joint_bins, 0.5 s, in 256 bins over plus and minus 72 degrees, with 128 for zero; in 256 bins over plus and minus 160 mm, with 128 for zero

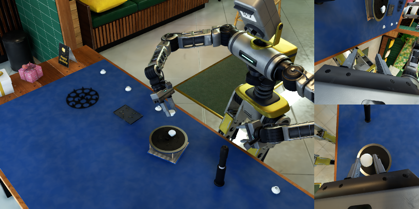R joints 79 35 -81 82 -68 74 -70, 483 -64 215, -16 56 -82, 93 35 6, 36. L joints 66 93 -85 126 -47 53 8, 295 218 214, 1 -78 -63, -2 -63 78, 54. Torso joints 433. Base. Camera 1149 983 1280, -38 -67 -64, -87 50 -1

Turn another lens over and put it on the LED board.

126 113 119 102 119 133 113 77 117 138 125 128 80 131 140 125 130 128 128 128
